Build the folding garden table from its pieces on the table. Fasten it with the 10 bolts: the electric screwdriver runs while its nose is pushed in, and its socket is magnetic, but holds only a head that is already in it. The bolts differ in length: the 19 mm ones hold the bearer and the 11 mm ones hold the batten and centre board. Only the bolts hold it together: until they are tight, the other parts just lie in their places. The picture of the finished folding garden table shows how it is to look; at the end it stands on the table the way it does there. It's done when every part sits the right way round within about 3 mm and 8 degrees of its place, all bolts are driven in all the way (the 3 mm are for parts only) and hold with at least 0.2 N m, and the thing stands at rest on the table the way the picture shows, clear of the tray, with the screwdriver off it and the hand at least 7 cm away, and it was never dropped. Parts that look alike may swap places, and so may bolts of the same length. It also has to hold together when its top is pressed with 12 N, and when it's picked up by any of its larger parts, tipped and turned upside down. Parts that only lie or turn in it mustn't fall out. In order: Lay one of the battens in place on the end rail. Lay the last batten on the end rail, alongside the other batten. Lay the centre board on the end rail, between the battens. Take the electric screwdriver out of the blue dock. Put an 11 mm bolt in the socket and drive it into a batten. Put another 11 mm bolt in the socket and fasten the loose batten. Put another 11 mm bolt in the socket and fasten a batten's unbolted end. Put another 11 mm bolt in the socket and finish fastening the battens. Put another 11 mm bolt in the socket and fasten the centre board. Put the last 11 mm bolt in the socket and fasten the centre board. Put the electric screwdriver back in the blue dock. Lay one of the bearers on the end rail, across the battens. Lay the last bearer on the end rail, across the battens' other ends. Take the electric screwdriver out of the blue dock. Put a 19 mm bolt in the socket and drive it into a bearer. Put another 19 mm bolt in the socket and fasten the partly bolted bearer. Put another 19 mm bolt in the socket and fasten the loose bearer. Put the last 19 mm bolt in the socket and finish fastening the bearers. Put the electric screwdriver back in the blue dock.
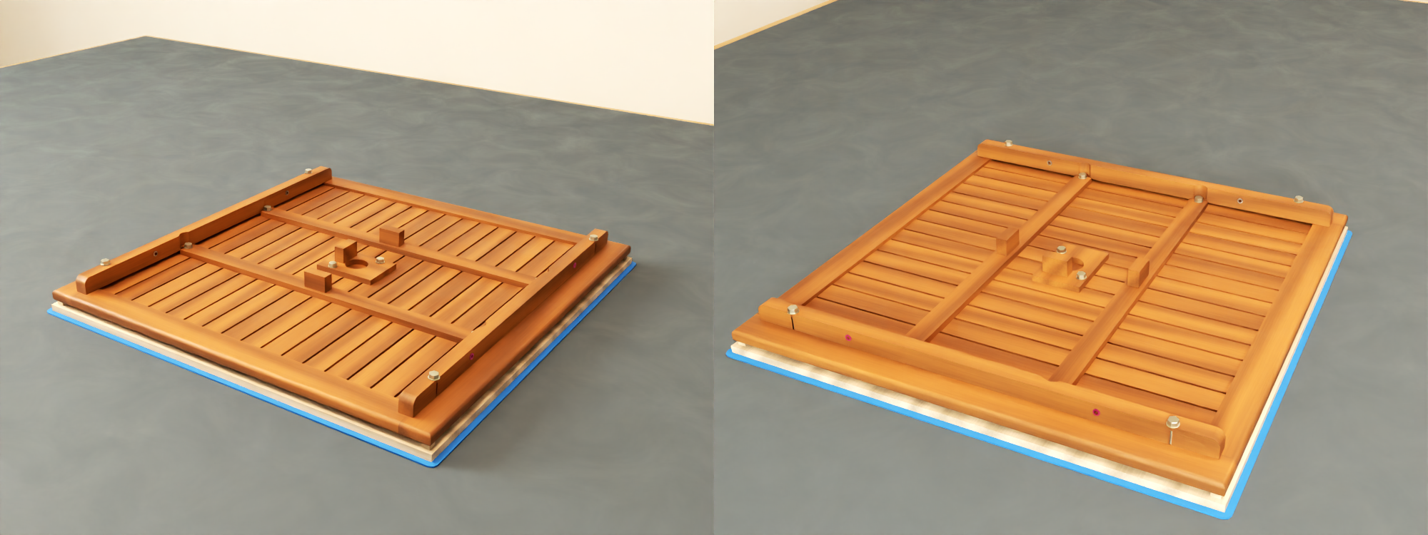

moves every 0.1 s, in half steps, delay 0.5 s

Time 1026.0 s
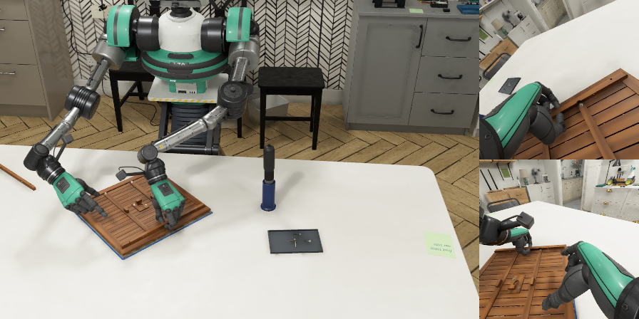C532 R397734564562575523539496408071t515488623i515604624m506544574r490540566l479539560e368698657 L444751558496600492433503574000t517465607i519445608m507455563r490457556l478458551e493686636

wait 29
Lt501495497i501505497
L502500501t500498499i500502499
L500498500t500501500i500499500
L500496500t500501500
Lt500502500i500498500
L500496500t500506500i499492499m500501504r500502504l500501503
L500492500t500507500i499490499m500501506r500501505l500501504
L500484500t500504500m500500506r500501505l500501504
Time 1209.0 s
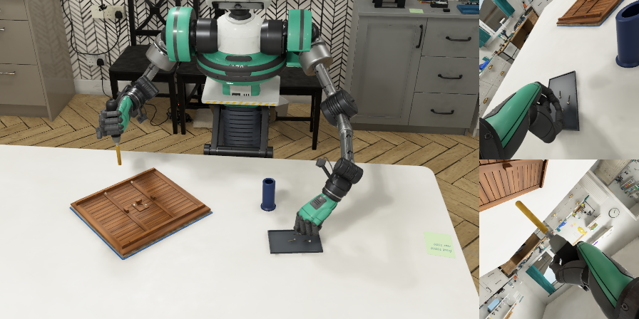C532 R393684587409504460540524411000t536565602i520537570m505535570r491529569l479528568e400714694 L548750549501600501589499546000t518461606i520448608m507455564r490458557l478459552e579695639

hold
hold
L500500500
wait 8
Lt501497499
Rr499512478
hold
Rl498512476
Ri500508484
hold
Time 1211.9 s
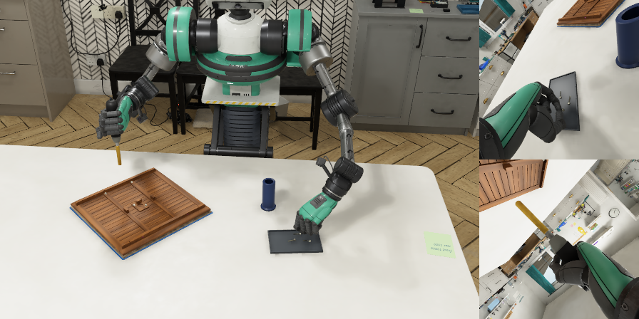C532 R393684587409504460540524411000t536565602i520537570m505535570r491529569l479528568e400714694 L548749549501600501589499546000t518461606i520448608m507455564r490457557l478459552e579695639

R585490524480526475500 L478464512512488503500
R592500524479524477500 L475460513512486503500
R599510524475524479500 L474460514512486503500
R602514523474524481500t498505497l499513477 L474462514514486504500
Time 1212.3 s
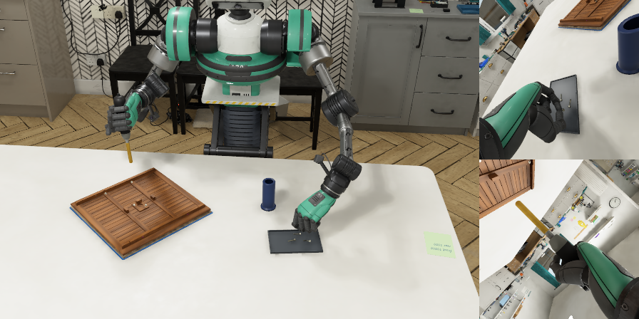C532 R401682589406510467534514407000t536565602i520537570m505535570r491529569l479528568e406717690 L546747550500600504588498548000t518461606i520448608m507455564r490457557l478459552e579695639

R604518520473522483500 L475468513514486504500e503490495
R606518516473520483500 L475470513514486504500
R606522514471518482500 L477472514513486501500
R605524511470514480500i500508483 L476476515515486503500
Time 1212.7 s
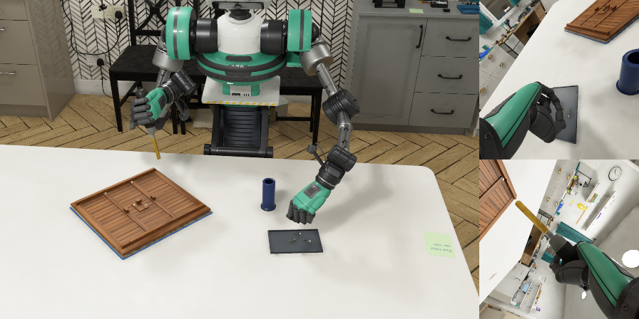C532 R418681595404522480519496402000t536565602i520537570m505535570r491529569l479528568e421721680 L541740553497599511583496555000t518461606i520448608m507455564r490457557l478459552e580694640

R602528504471510479500 L477480514514488504500
R598530496470506476500e544490481 L475482513512488503500i500505497
R590536489471504474500e516480465 L478484512511488502500
R579544485472500473500l498512477e497476457 L482486510509490501500
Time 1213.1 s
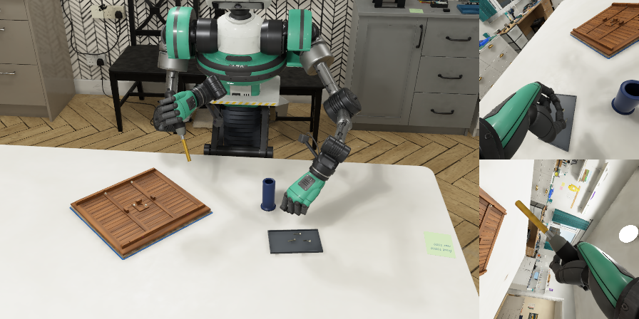C532 R439685599405530489503476403000t536565602i520537570m505535570r491529569l479528568e436724677 L536733556493598520578492563000t518461606i520448608m507455564r490457557l478459552e581693639

R569552478476496470500e501482469 L487492506508492503500
R560558474478492467500e502490482 L490494505
R552564474480490465500e502498497 L495496504502498501500
R544572476480488465500
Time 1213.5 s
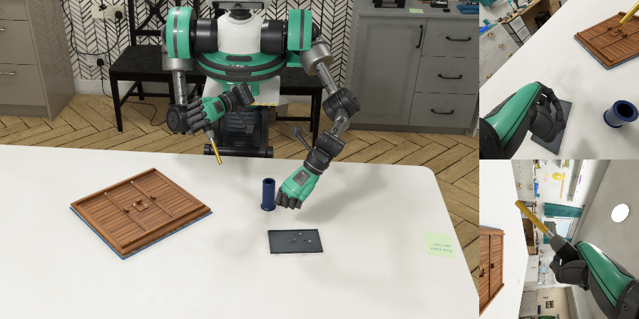C532 R457690599409540488493458409000t536565602i520537570m506535570r491529569l479528568e449723675 L532730558490596527573488568000t518461606i520448608m507455564r490457557l478459552e580693639

R536582478481484466500l498512477
R530588479481482466500i501508483
R527586477483484468500
R527576472485486471500
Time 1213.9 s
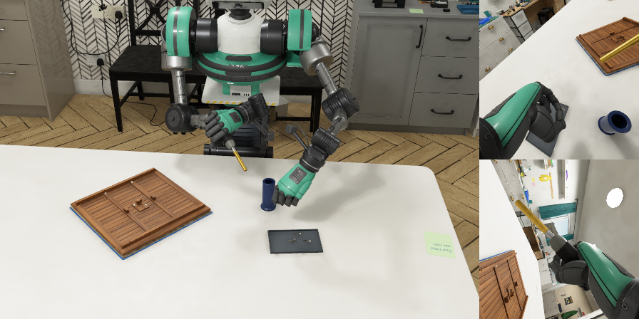C532 R472701595418553478486444418000t536565602i519537570m506535570r491529569l479528568e449719668 L529728560487594532569486571000t518461606i519448608m507455564r490457557l478459552e579693638

R530558469490488479500
R531538470494492487500e507492485
R529518474495496492500e507484471
R522506481 Lt500498499
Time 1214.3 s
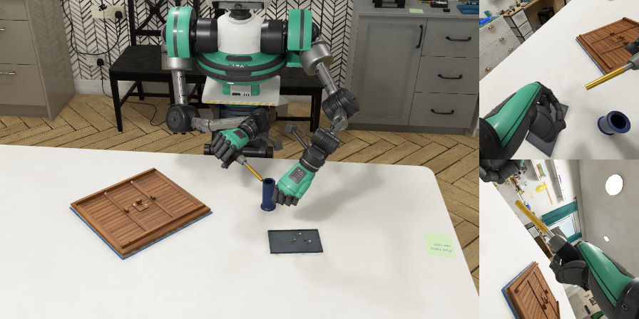C532 R482720589436566461480436425000t536565602i519537570m506535570r491529569l479528568e449722673 L529728560487594532569486571000t518461606i519448608m507455564r490457557l478459552e580693638

R514500490e505490482
R505498496i501508483
Lt500497499
R500498500501498498500
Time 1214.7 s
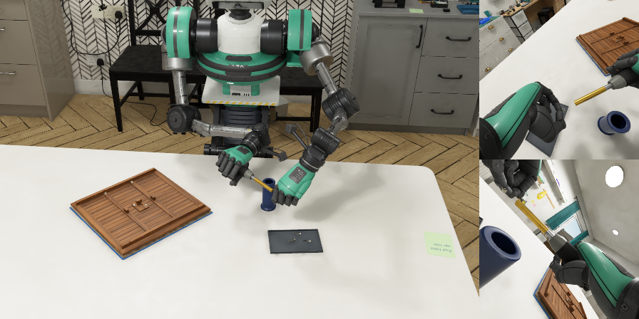C532 R488731582448570452477434428000t536565602i520537570m506535570r491529569l479528568e450723674 L529728560487594532569486571000t518461606i519448608m507455564r490457557l478459552e580693638

hold
hold
hold
hold
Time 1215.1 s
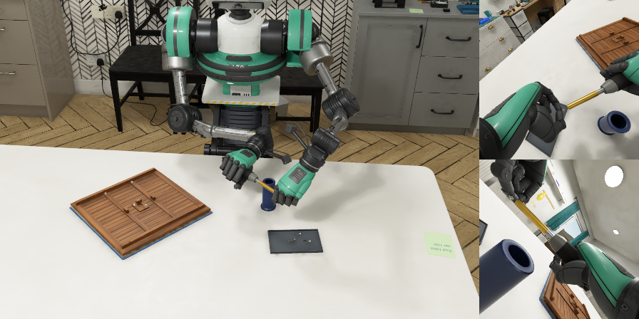C532 R490732580448570451477434429000t536565602i520537570m506535570r491529569l479528568e451720670 L529728560487594532569486571000t518461606i519449608m507455564r490457557l478459552e580693638

hold
hold
hold
hold
hold
Rr499512479
hold
hold
Li501505496
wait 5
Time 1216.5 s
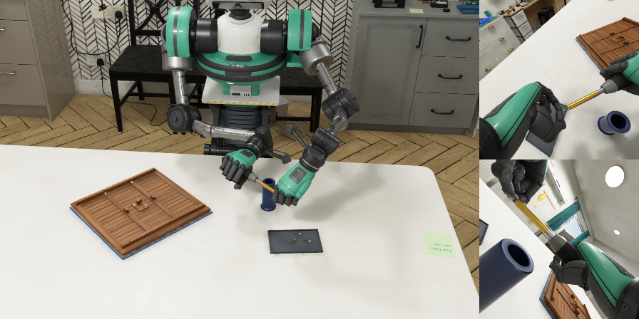C532 R490732580449571451477434429000t536565602i520537570m506535570r491529569l479528568e450720670 L529728560487594532569486571000t518461606i519449608m507455564r490457557l478459552e580693638

hold
hold
Rt498506497
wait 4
Lt499498499
Ri501508484
Rr498512479
Lt500497499
Rl499513477
hold
hold
hold
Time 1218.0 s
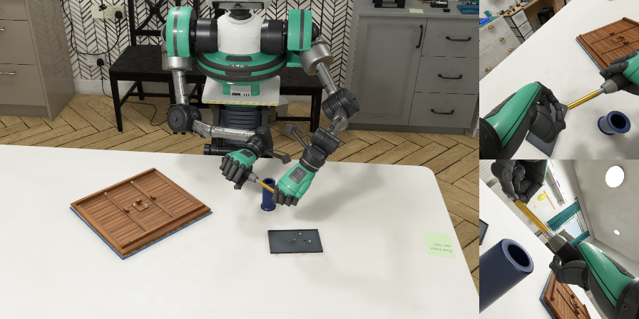C532 R490732580449571451477434429000t537565602i520537570m506535570r491529569l479528568e450720670 L529728560487594532569486571000t518461606i519449608m507455564r490457557l478459552e580693638

R500496500499500502500
R500496500495500504500e492494490
R498494499489498510500l498512477e484490480
R495494497486498515500
R493494496483498515500i500508484
R496492495483498515500t497507496
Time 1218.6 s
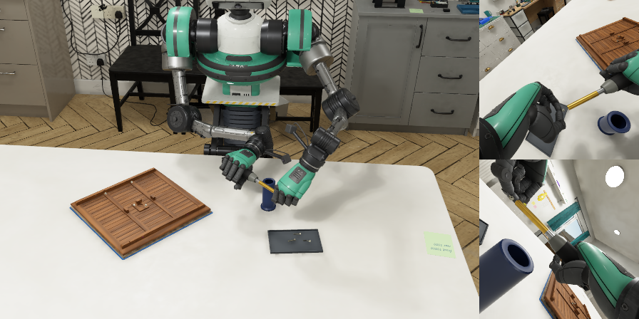C532 R490732580449571451477434429000t537565602i520537570m506535570r491529569l479528568e450720670 L529728560487594532569486571000t518461606i519449608m507455564r490457557l478459552e580693638

R498492496485498512500
R498492496490498508500
R498496499495498504500
Rm499509483
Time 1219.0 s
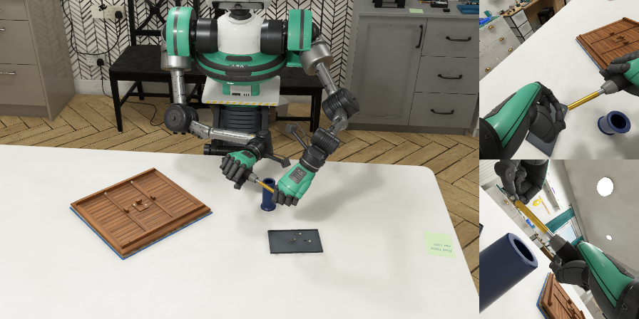C532 R490731579445564446482428433000t537565602i520537570m506535570r491529569l479528568e448719668 L529728560487594532569486571000t518461606i519449608m507455564r490457557l478459552e580693638

R500498500
hold
hold
hold
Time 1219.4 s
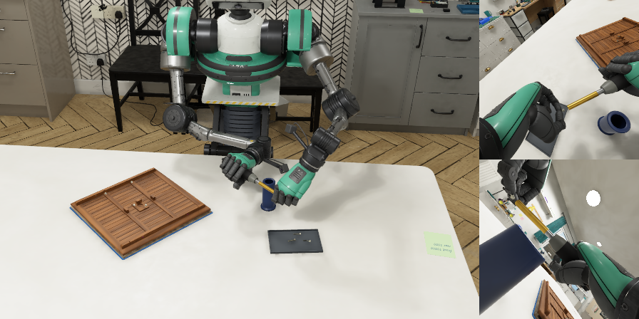C532 R489729578440552439490420441000t536565602i520537570m506535570r491529569l479528568e447719667 L529728560487594532569486571000t518461606i519449608m507455564r490457557l478459552e580693638

hold
hold
Rr499512478
Rl498512477
hold
Ri501508483m500509483
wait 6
Rt498506495
hold
Ri500508483
Rr498512479
hold
Rt497505497
hold
Rt497505498
hold
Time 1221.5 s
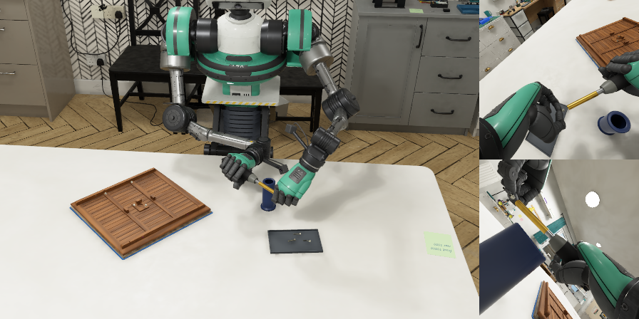C532 R489729578440552439491420441000t537566601i520537570m505535570r491529569l479528568e447718667 L529728560487594532569486571000t518461606i519449608m507455564r490457557l478459552e580693638

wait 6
R503496499499500502500
R506496494495500504500
R507496493495500504500
R507496493496498502500
R506496494499498502500t498505497
R503498495m500509483
Ri501508483
R501498498l499513477
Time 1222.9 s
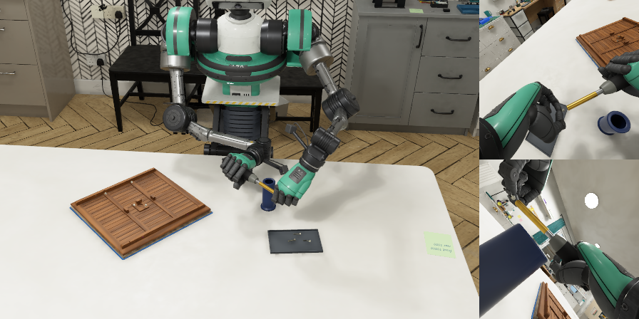C532 R489729577440550438492419442000t536565602i520537570m505535570r491529569l479528568e447718666 L529728560487594532569486571000t518461606i519449608m507455564r490457557l478459552e580693638

hold
R503498499
R503500502506502494500 Li501504497
R503504502513504487500 Lt501495497i501502499
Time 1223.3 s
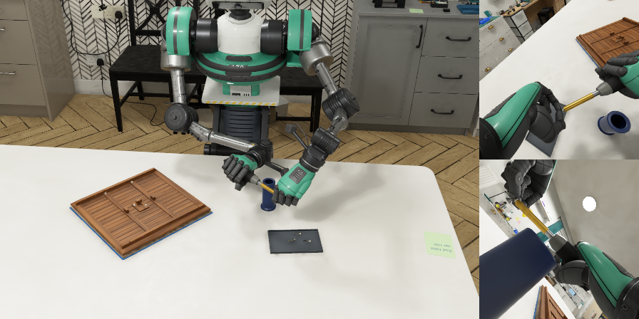C532 R490729576439547437494417444000t536565602i520537570m505535570r491529569l479528568e449717665 L529728560487594532569486571000t518461606i519449608m507455564r490457557l478459552e580693638

R504506505518504483500e504498500 Li501502499
R504506505518502483500e500494493 Li500503499
R506506506517502485500l498512477e496492488
R504506505515502484500 Li500503499
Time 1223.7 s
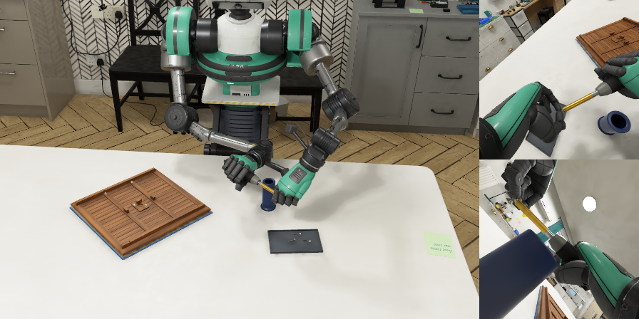C532 R491729575439547436494417444000t536565602i520537570m506535570r491529569l479528568e449717665 L529728560487594532569486571000t517462607i519450606m507455564r490457557l478459552e580693638

R504502505512502489500r499512478
L500498500
Lt500496498
hold
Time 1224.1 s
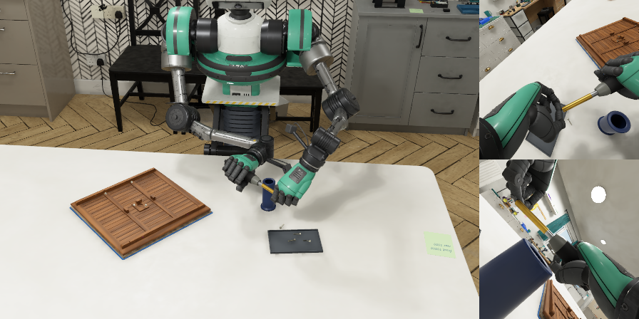C532 R491731576443559443486424436000t536565602i520537570m506535570r491529569l479528568e450717665 L529728560487594532569486571000t518460606i520450607m507455564r490457557l478459552e580693638

hold
hold
hold
Rt498506497
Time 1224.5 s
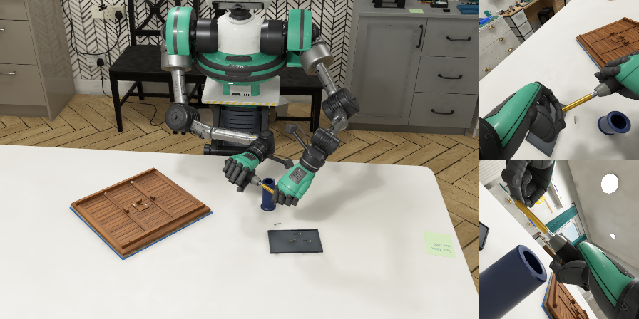C532 R492732577446567448480431431000t536565602i520537570m506535570r491529568l479528568e450717664 L529728560487594532569486571000t518460606i520450607m507455564r490457557l478459552e580693638

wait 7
R499498502
R498498503
R495496504
R494496506
R493496507r498512479
R492498509i500508483
R492498509
R494498506
